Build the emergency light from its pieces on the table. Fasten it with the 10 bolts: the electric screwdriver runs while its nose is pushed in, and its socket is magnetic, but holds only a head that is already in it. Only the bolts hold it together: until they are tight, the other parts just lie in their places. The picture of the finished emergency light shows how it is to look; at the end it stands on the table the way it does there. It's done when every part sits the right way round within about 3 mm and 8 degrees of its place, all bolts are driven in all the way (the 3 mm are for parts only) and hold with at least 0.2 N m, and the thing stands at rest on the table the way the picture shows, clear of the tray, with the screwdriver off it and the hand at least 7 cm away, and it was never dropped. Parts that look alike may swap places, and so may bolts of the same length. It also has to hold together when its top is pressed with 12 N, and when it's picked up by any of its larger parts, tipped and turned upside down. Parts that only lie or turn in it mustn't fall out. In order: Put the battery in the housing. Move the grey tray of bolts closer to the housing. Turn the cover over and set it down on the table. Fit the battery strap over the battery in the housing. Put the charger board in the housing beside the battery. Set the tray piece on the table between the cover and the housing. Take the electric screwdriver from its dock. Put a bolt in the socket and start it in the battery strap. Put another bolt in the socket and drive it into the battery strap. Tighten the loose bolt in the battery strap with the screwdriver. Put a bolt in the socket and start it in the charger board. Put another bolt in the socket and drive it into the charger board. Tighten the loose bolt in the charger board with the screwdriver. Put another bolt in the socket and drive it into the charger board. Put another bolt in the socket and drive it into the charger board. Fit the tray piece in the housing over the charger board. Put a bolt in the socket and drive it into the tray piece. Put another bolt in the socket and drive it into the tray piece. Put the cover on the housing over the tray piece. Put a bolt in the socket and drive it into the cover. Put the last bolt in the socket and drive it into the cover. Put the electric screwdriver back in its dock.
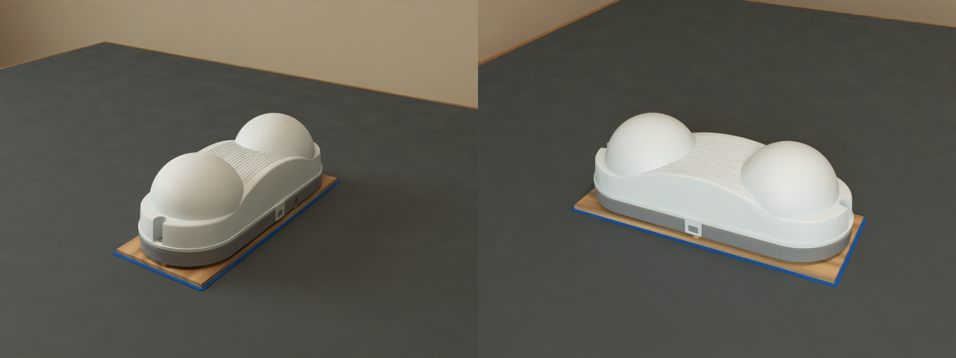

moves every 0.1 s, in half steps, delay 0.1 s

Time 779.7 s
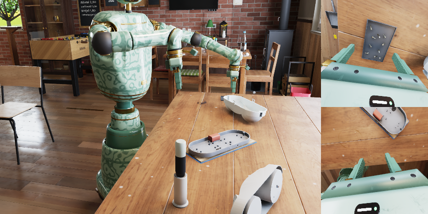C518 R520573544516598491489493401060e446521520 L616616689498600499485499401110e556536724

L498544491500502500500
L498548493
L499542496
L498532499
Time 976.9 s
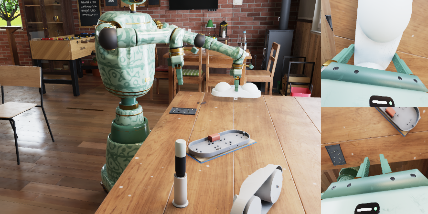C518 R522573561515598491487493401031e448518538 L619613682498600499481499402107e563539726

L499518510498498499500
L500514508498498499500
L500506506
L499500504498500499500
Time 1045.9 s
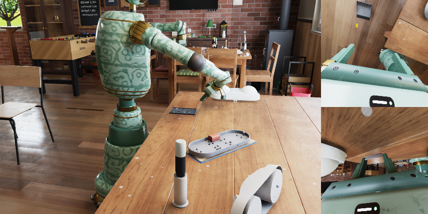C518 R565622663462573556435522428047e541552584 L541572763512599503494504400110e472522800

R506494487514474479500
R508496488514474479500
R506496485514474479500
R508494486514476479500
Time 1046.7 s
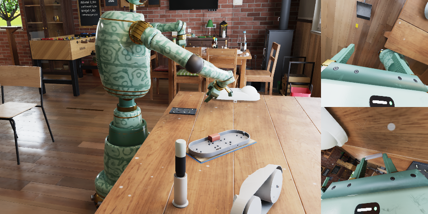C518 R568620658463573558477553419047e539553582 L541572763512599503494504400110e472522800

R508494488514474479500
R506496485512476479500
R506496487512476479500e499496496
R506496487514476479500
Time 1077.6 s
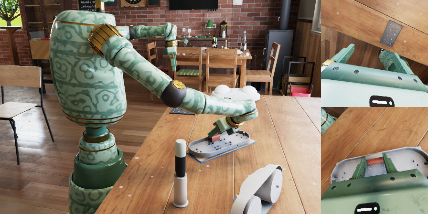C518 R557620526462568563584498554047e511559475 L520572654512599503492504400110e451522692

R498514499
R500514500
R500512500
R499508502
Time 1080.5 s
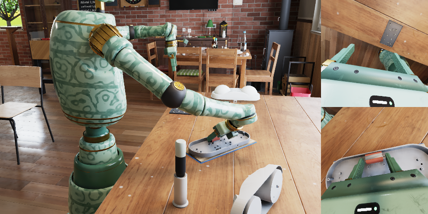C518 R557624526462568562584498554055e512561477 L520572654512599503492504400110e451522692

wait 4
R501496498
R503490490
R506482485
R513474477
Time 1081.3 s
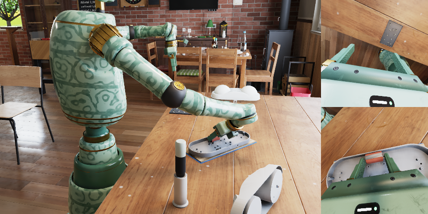C518 R558623524462568562584498554055e512560477 L520572654512599503492504400110e451522692

R519464470500500500515
R519464470
R516470473
R509480484
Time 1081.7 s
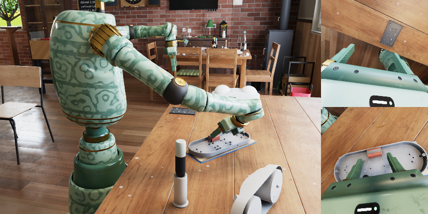C518 R562616519462568563584498554070e514556475 L520572654512599503492504400110e451522692

hold
hold
hold
hold
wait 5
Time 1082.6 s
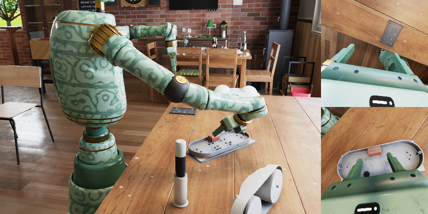C518 R562614517462568562584498554070e514555475 L520572654512599503492504400110e451522692

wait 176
R500498500500500500475
R497492497498500499500
R491482495495500496500
R482464491488500492500
R473446486480500488500
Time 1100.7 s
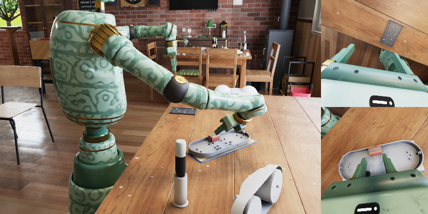C518 R562613517463570561584498554045e513555472 L520572654512599503492504400110e451522692

R467434485479498486500
R463426483477498485500
R464424482477498485500
R465426478477498485500
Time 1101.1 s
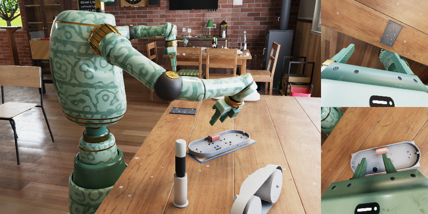C518 R555600514470582549584498554045e506548457 L520572654512599503492504400110e451522692

R465428478477498485500
R465424478475498485500
R466428480475498485500
R469434483477500485500
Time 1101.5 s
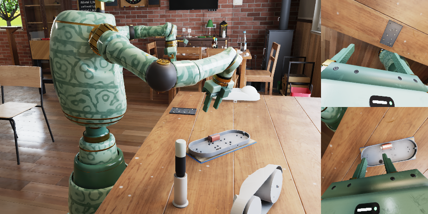C518 R548584509481593533583497556045e501537448 L520572654512599503492504400110e451522692

R475446487482500489500
R482460489489498495500
R491476493492498498500
hold
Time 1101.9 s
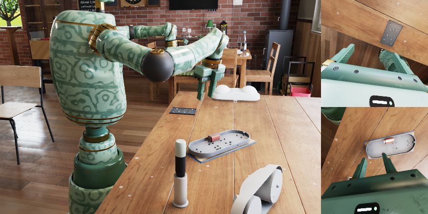C518 R542572506489597520583497556045e499530444 L520572654512599503492504400110e451522692

R500498500500500500500
hold
hold
R498500499
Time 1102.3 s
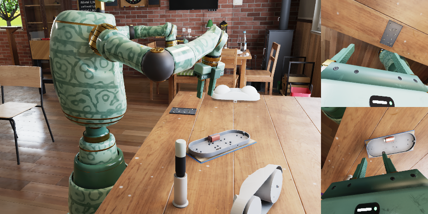C518 R542571506490598519582498556045e500529444 L520572654512599503492504400110e451522692

hold
hold
B498497498
B495491493
B492484488
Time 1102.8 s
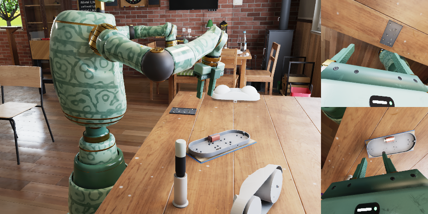C518 R542571505490598519583498556045e498529442 L520572653512599503492504400110e452522690

B488477484
B484472480
B482467476
B480463473
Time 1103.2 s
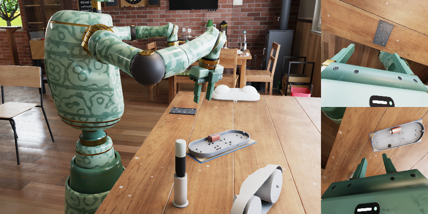C518 R537572489490598519585498552045e491529430 L522572638512599502488504401110e455522680

B477459471
B476458470
B476457469
B477458470
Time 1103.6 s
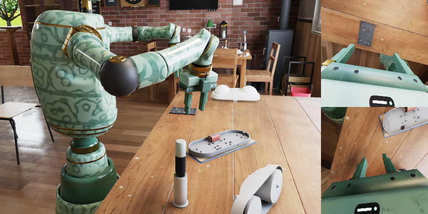C518 R526572461492598520589498545045e476529405 L524572610513599502479504402110e461522658

B478461472
B480464474
B482468477
B485473480
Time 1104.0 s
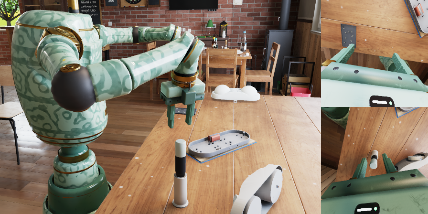C518 R513572433494598521593498537045e458529382 L523572582513599501471504404110e465522635

B489479485
B493486490
B496493495
B498495497
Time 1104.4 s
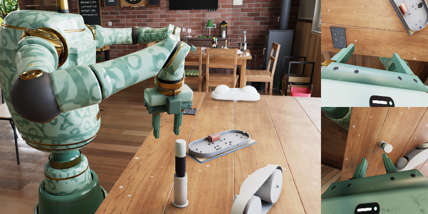C518 R505572418495598521594498533045e447529370 L522571567513599500467504406110e466522622

B498491494
B496484490
B494476485
B493468481
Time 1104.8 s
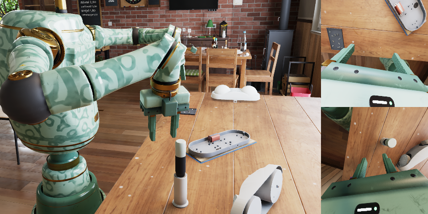C518 R502571413495598521595498531045e444529365 L522572561513599499465504406110e467522617

B491462477
B490458474
B489455472
B488452471
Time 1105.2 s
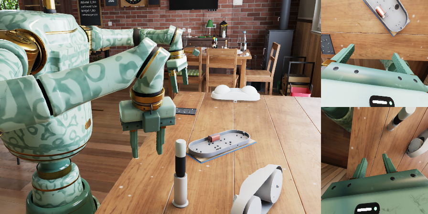C518 R492571390497598521597498525045e431529347 L522572537513599499459504409110e471522596

B488452471
B488452471
B488454472
B489459475
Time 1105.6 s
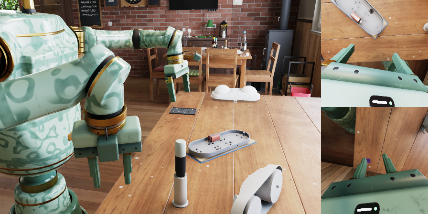C518 R477571362499598521599498516045e412529324 L520572505512599498451504413110e474522569

B491464478
B493471482
B495477486
B497485491
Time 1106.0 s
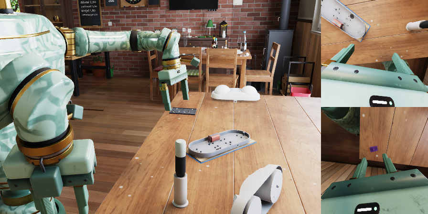C518 R464572341500598522600498509045e397529308 L516572481512599497445504417110e474522548

B498493496
hold
hold
hold
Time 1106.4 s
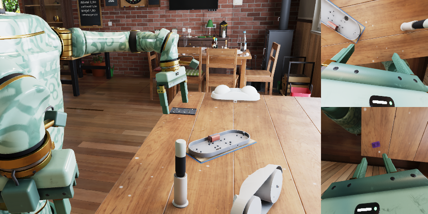C518 R460571336500598522600498508045e392529304 L515572475512599497444504417110e474522543

hold
hold
hold
hold
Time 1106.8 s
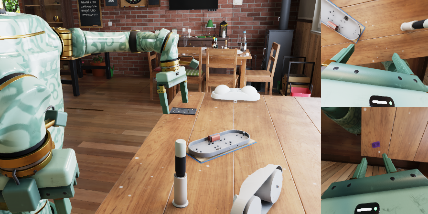C518 R460571336500598521600498508045e392529304 L515572475512599497444504417110e474522543

hold
hold
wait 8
R500508500
R500520500
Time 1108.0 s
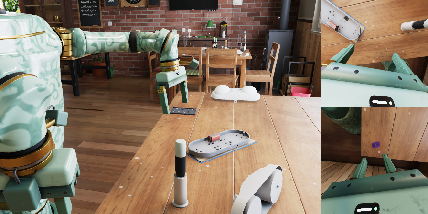C518 R460571336500598521600498508045e393529304 L515572476512599497444504417110e474522543

R499536502
R499552502
R502562501
R502566501
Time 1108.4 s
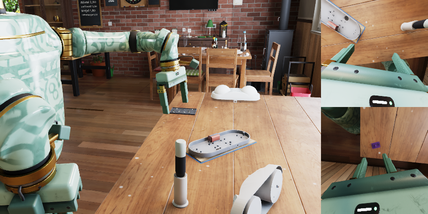C518 R460579336500598522600498508045e392532304 L515572476512599497444504417110e474522543

R503566503
R503568505
R503566505
R501564504
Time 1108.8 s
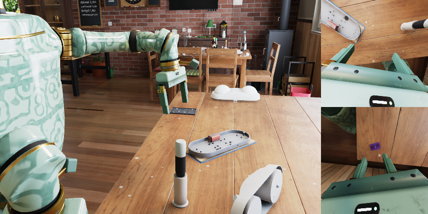C518 R461596337500598522600498508045e393539306 L515572476512599497444504417110e474522543

R499562502
R500558500
R500548500
R499532502
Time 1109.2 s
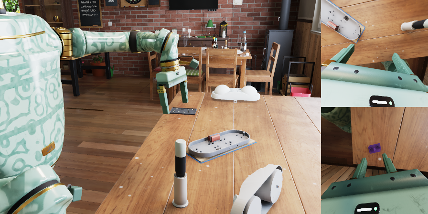C518 R462608337500598522600498508045e393544307 L515572476512599497444504417110e474522543

R498516501
hold
hold
hold
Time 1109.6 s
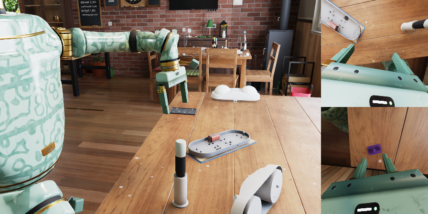C518 R461612337500598521600498508045e393546308 L515572476512599497444504417110e474522543

hold
hold
hold
hold
hold
hold
hold
hold
R500500500
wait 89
R500500500500500500471
R499506502
R499516504
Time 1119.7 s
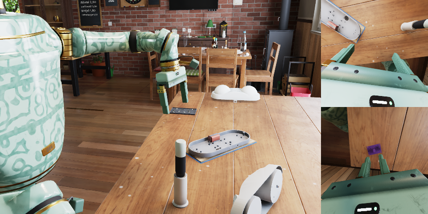C518 R462613337500598521600498508016e393546308 L515572476512599497444504417110e474522543

R498534508502498501500
R496548507504498501500
R498550508504500501500
R500544508
